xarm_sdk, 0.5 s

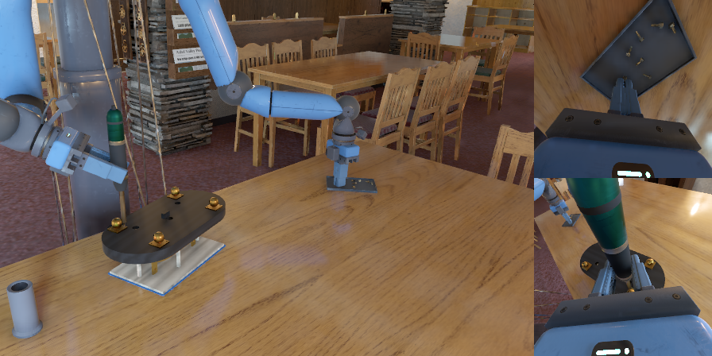R 439 -120 225, 38 80 -46, 90 -43 -1, 30. L 343 573 15, 1 0 -100, 100 -7 1, 2. Base. Camera 1292 -403 573, -74 55 -38, 58 81 3
right.set_servo_cartesian([439.3, -120.4, 225.1, -179.3, -62.4, 63.8])
right.set_gripper_position(272)
left.set_servo_cartesian([343.2, 573.0, 15.1, 179.4, 0.2, 86.1])
left.set_gripper_position(15)
base.move(0.0, 0.0, 0.0)

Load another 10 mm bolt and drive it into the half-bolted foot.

right.set_servo_cartesian([440.0, -119.8, 221.8, -179.2, -62.4, 63.7])
right.set_gripper_position(0)
left.set_servo_cartesian([343.8, 572.9, 13.8, 179.4, 0.2, 86.0])
left.set_gripper_position(0)
